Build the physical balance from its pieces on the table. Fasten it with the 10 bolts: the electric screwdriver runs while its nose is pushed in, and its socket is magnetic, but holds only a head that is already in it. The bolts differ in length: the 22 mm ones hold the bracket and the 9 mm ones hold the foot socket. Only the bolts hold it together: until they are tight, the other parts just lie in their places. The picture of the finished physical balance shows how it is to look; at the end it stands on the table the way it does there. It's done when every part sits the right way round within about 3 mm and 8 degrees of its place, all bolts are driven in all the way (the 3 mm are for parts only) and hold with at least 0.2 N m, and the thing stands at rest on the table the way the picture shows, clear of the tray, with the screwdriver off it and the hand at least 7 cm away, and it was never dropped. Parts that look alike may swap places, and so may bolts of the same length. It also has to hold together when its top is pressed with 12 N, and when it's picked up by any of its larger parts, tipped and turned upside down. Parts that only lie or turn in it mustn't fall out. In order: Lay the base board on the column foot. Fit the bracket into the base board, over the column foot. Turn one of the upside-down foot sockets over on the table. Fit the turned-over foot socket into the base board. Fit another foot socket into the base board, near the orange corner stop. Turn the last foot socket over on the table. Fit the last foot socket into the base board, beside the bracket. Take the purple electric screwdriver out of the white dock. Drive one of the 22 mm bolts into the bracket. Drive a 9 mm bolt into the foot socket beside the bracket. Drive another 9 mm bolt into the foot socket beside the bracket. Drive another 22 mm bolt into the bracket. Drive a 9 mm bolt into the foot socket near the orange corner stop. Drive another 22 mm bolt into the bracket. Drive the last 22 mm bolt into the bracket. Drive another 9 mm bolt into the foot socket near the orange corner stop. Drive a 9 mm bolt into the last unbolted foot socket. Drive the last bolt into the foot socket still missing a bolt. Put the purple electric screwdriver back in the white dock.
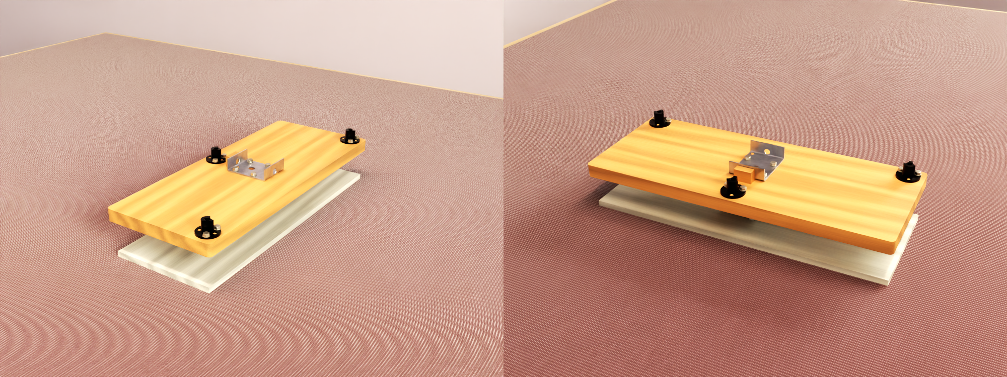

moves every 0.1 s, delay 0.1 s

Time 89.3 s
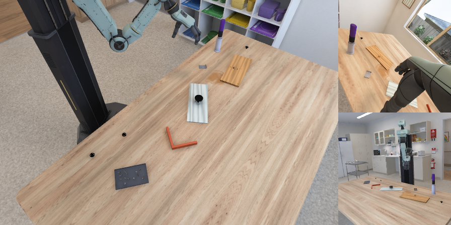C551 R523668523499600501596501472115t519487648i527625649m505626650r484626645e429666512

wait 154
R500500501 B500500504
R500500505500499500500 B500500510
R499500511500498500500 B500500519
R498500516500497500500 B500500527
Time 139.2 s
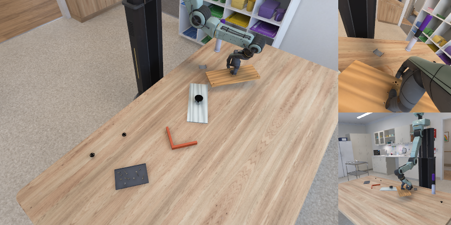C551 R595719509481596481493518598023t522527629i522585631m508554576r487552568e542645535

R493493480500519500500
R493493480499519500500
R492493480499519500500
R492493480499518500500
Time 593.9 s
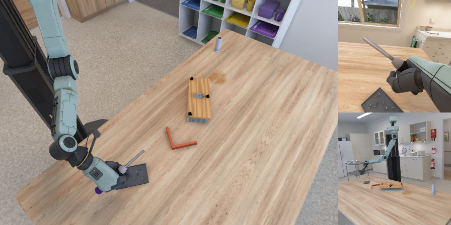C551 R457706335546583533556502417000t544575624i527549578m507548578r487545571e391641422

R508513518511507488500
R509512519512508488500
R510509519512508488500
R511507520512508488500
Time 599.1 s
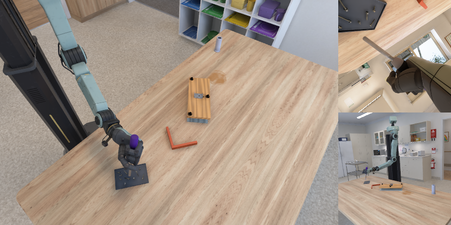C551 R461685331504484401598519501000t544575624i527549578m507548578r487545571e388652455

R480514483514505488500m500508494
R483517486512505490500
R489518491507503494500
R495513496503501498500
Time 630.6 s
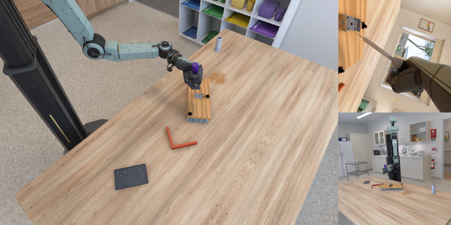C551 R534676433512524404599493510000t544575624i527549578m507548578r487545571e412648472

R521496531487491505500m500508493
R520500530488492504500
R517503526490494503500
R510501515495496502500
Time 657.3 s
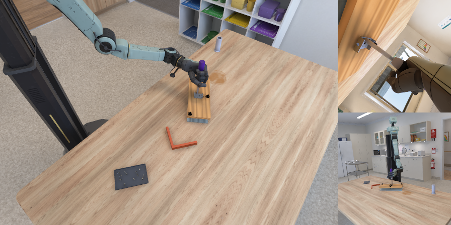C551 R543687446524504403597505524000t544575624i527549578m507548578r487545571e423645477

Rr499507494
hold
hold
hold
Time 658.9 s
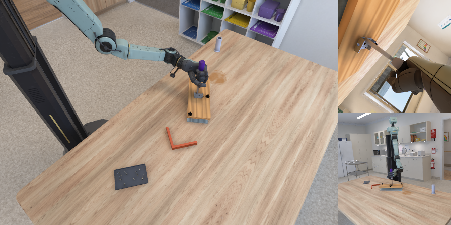C551 R543687446524504403597505524000t544575624i527549578m507548578r487545571e423645477

hold
R499503499
hold
Rm500507493
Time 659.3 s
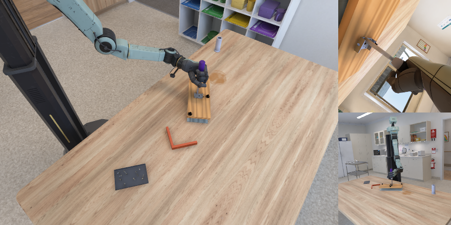C551 R543687446524504403597505525000t544575624i527549578m507548578r487545571e422645477

hold
hold
hold
hold
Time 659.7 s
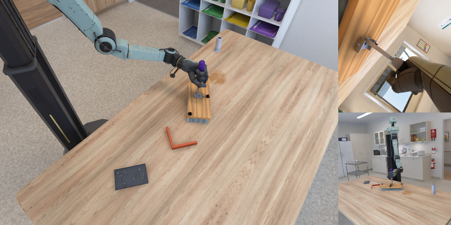C551 R543687446524504403597504524000t544575624i527549578m507548578r487545571e423645477

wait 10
Rr500508494
Ri502507492
hold
hold
Ri501507492
hold
hold
hold
hold
Ri500507492m499508494
hold
hold
Rm500508494r499507494
hold
hold
hold
hold
hold
hold
Rm501508494
hold
hold
Ri501507492
hold
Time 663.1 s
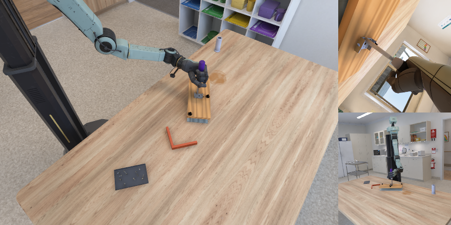C551 R543687446524504403597505524000t544575624i527549578m507548578r487545571e423645477

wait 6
Rm500508493
hold
R500502500500501500500
R499501500501501499500
R497501500500500497500m499508494
R495501501499500495500
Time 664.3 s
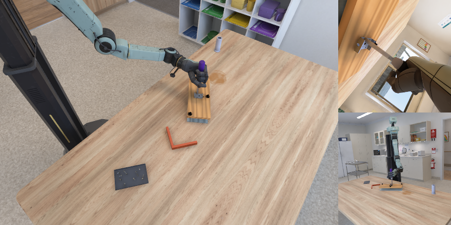C551 R542687445523505403597503524000t544575624i527549578m507548578r487545570e422646477

R490501502499501492500
R485502502498501488500
R483502502498501486500
R483503502498500486500m500508494
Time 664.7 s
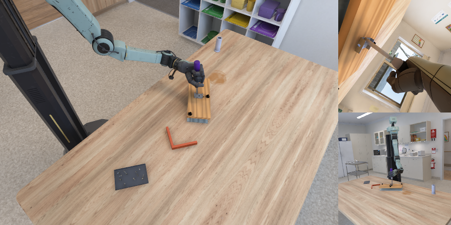C551 R537687446523501403597488523000t544575624i527549578m506548578r487545570e419647477

R484503502498500487500
R486504502498501488500
R491502501498501493500
R497499501i502506491m501508494
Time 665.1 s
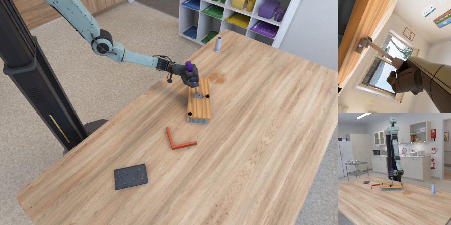C551 R531687446523495403594473523000t544575624i527549578m507548578r487545571e418647478

R499497501
R500494500r500508495
R500488500500500499500
R500484500i500507492
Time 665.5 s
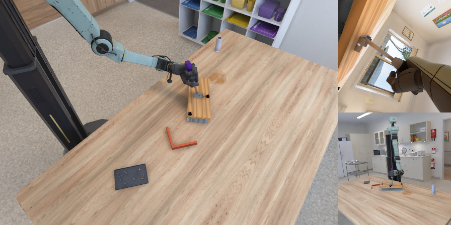C551 R531685447522494403593473523000t544575624i528549578m508548578r487545571e416648477

R499489500500500500500
hold
Rm499508493
hold
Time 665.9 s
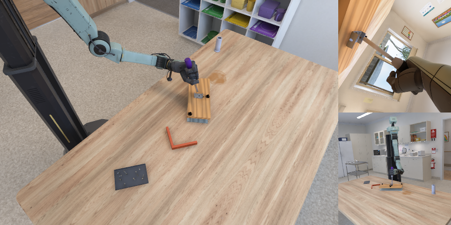C551 R531682447522494403594473523000t544575624i527549578m507548578r487545571e415649477

Rr499507494
hold
hold
Rm500508494
hold
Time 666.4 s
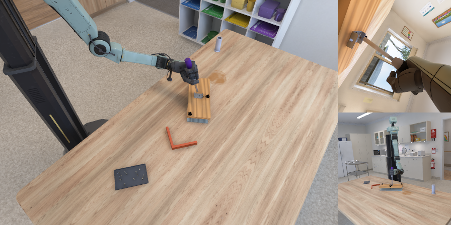C551 R531682447522494403594473523000t544575624i527549578m507548578r487545571e415649477

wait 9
Rr499508495
hold
hold
hold
hold
hold
hold
hold
Rr499507494
hold
hold
hold
hold
hold
hold
hold
hold
Rm501508494
hold
hold
Rm500508494
hold
hold
hold
hold
hold
R497498495504501500500r500508495
R490496483510505499500m499508494
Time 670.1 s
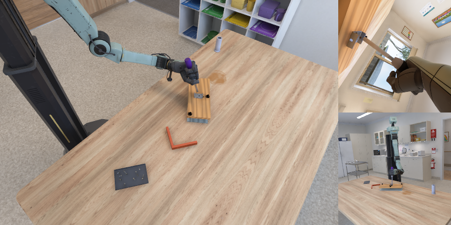C551 R531682446522494403594473523000t544575624i527549578m507548578r486545571e414649476

R484496474515508498500
R481497471517509497500
R480501471517509497500
R480507473516509497500
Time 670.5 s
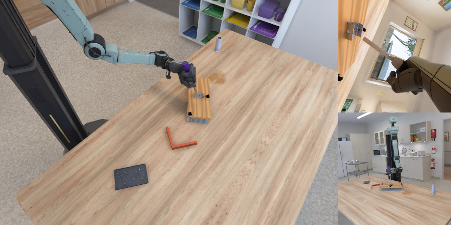C551 R523682435511515402594467505000t544575624i527549578m507548578r487545571e406652473

R479511476516510496500r499507494
R478513478516511496500
R478512479515511495500
R477513480515511495500
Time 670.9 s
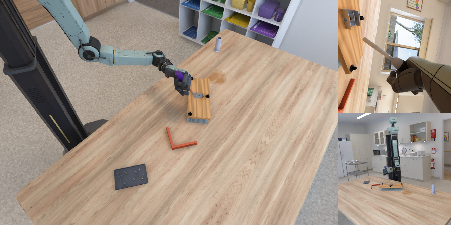C551 R513689425498538408591463483000t544575624i527549578m507548578r487545571e401653470

R477514483515510495500m500508494
R477515485515511495500
R477516487514511494500
R478515488514511494500
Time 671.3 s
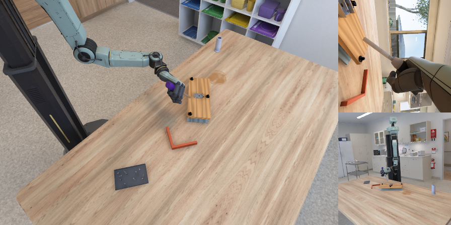C551 R503696417488558420584463460000t544575624i527549578m507548578r487545571e397654469

R477515489514512494500
R477514491514512494500m501508493
R477514493513512494500
R479514496513512493500
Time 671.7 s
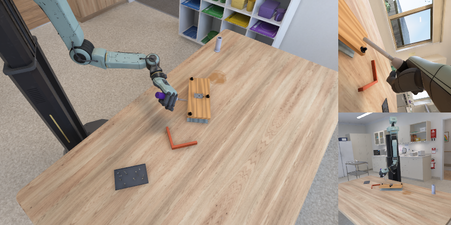C551 R492704414481575437572466439000t544575624i527549578m507548578r487545571e393654468

R480514497513512493500
R481514498512512493500i500507493
R481514499512513493500m500508494
R482514501512513493500
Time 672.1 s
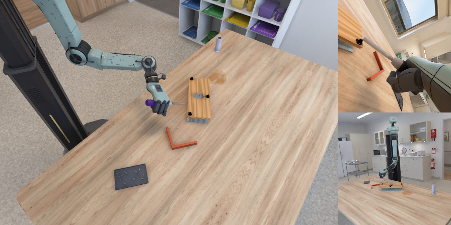C551 R483711413480587456555473421000t544575624i527549578m507548578r487545571e389655467

R484514502512513493500
R486513503512513493500i501507492
R486512504511513493500
R487512505511513492500m499508494
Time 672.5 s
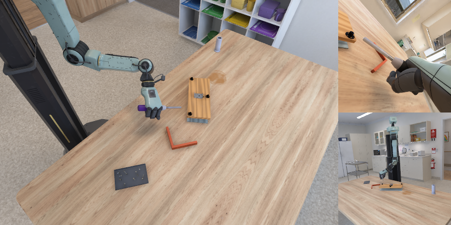C551 R477718415483596476535484408000t544575624i527549578m507548578r487545571e387655467

R488511505511513492500
R491509506510513493500
R492509507510514493500
R493509507510514493500
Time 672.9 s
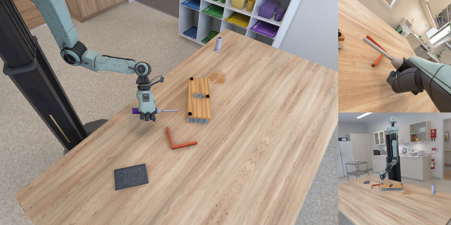C551 R472724419491599495514496401000t544575624i527549578m507548578r487545571e384655467

R494508507510514493500m500508493
R495506508510514493500
R496505509510514493500
R497504508510514492500
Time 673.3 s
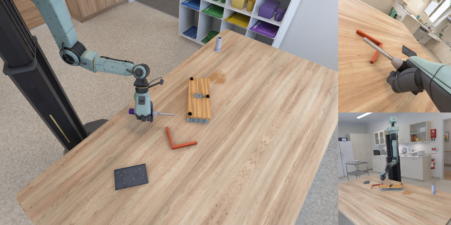C551 R470727423503599511493511401000t544575624i527549578m507548578r487545571e383655467

R499504508509514492500
R501503507509514493500
R502502506509514493500
R503500505509514493500
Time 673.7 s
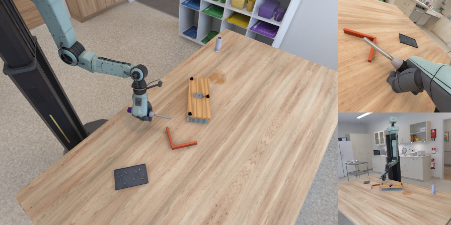C551 R471729427518596523474527408000t544575624i527549578m507548578r487545571e382655467

R504499505509514493500
R506498505509514493500
R507497504509514493500m501508494
R508496503509515493500
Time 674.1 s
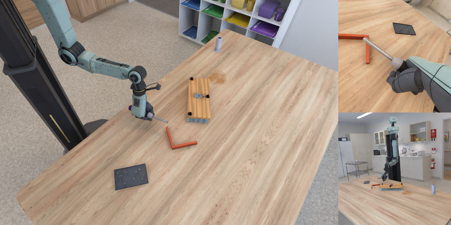C551 R474729430534589530458543420000t544575624i527549578m507548578r487545571e382655467

R509496502509515493500i501506491
R509495500508514493500
R509495499508514493500
R509495499509514494500
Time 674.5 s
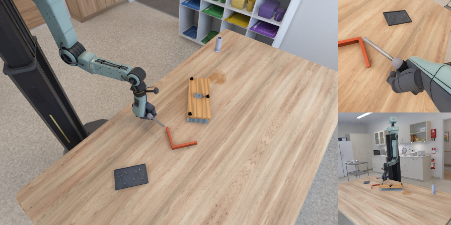C551 R478727430551580532448558438000t544575624i527549578m507548578r487545571e383655467

R510494497509515494500m500508493
R511494496508515493500
R511494494508514493500
R512493493509514493500m499508494
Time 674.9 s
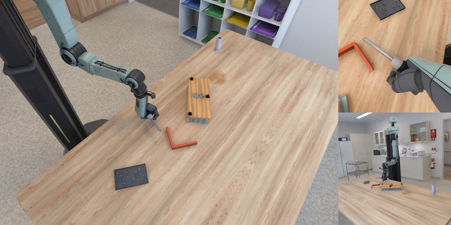C551 R484724429566569529442571460000t544575624i527549578m507548578r487545571e385655466

R512492491509515493500
R511492489509515494500
R510491487509514494500
R510491486508514493500
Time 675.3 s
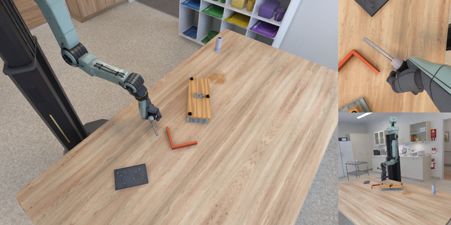C551 R490721424579558522444581484000t544575624i527549578m507548578r487545571e387655464

R509491485508514493500
R509490484509514493500
R509489483509514493500
R507490481509514493500
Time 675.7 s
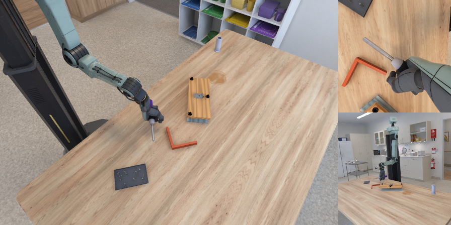C551 R495716417588546510453588508000t544575624i527549578m507548578r487545571e389654462

R505490479509514493500m500508494
R505488477509515493500i501507492
R505487476509514493500
R503488475508514493500
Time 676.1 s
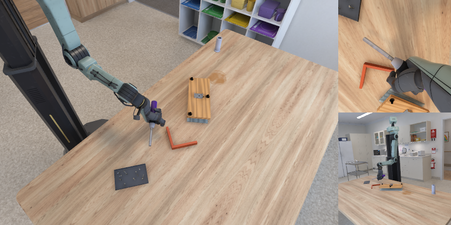C551 R498711407593536496467590530000t544575624i527549578m507548578r487545571e390654459

R501489473509514493500
R500488473509514493500
R499487473509513493500
R498488472509513492500m501508493
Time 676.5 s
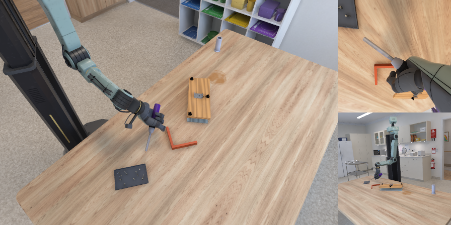C551 R499705394594526480486587547000t544575624i527549578m507548578r487545571e392654456

R496488471509514492500
R493489469509513492500
R492489467509513491500
R490489467510513491500m500508494
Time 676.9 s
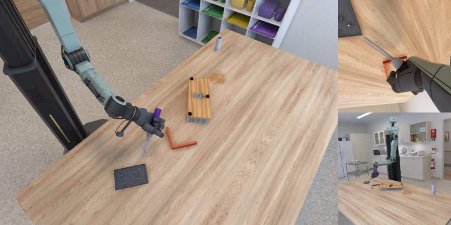C551 R497700380592518464508579560000t544575624i527549578m508548578r487545571e392653452

R488490466510513491500
R487491466509513491500r500508495
R486492467509513491500
R485493468510513491500i500507492
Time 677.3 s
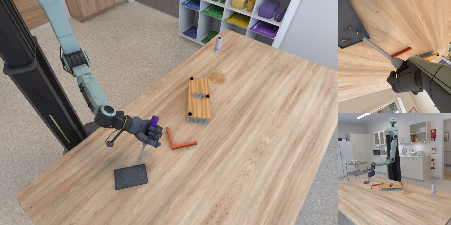C551 R492696364585511449531567567000t544575624i527549578m507548578r487545571e392652447

R484493468510512490500m499508494
R482494467509512490500
R479496467509512490500
R477496467509512489500
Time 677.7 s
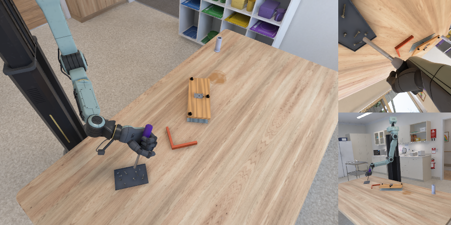C551 R484693348576507435553550568000t544575624i527549578m507548578r487545571e392651442

R476497468509512489500m500508493r499507494
R474498469509512489500
R476499475508510491500
R486500487504505495500
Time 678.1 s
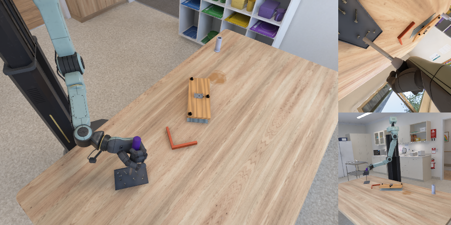C551 R473692333564505424572529563000t544575624i527549578m507548578r487545571e390649436

hold
hold
Ri501506491
hold
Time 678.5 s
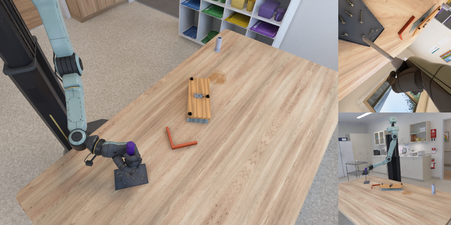C551 R471692331563504422574526561000t544575624i527549578m507548578r487545571e390649436

hold
R497500498502501499500
R487500488505505495500
R477500478507508491500
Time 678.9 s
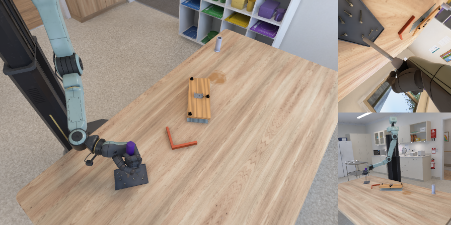C551 R469692330561504421576524561000t544575624i527549578m507548578r487545571e389649435

R472501474508510489500i501507492
R474504476508509489500
R484509484505506493500
R493512493502503497500
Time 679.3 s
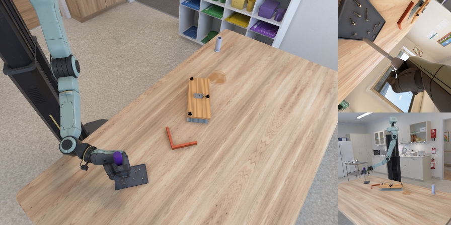C551 R458693319551504414586504552000t544575624i527549578m507548578r487545571e388646427

R498508498
hold
hold
hold
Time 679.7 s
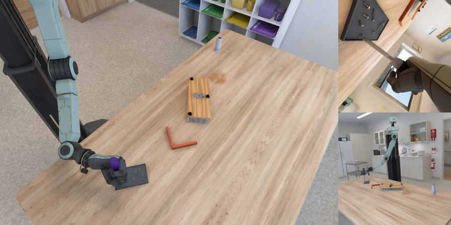C551 R457696318550504414586503550000t544575624i527549578m507548578r487545571e388645425

hold
Rm501508494r499507495
hold
R500500501501500500500
Rm500508494
hold
R500499500
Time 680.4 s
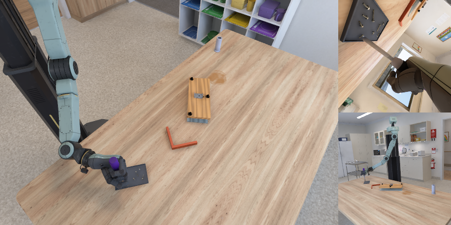C551 R457696318550504414586503550000t544575624i527549578m507548578r487545571e388645425

hold
hold
hold
hold
Rm499508494
hold
hold
Rr499507494
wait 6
Ri500507492m500508494
hold
hold
hold
hold
Ri501507492
Rm501508493
Rr500507495
hold
hold
hold
Rm500508494
hold
hold
hold
Rm499508494
hold
R500500501501501500500
R500501502501503501500
R500502503501503501500r499507494
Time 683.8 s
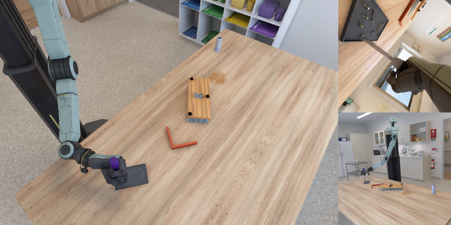C551 R457696318549504413587502549000t544575624i527549578m507548578r487545571e388646427

R500502502
R501504501
R501505499
R497504497501502500500m500508493
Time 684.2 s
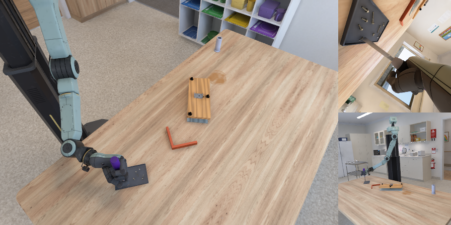C551 R457698319547505412588503547000t544575624i527549578m507548578r487545571e389646427

R490503496501505501500
R486503497500507501500
R484503496499508500500
R484502495499508500500
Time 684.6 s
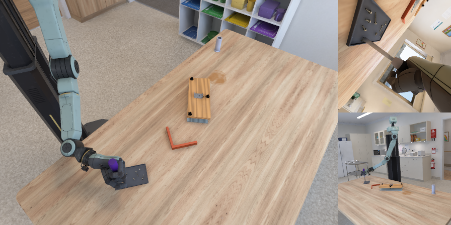C551 R453699317540506409591502540000t544575624i527549578m507548578r487545570e388647430

R485502494499508501500
R488501495499506501500i501507492
R493498499m501508494
R499495503498499501500
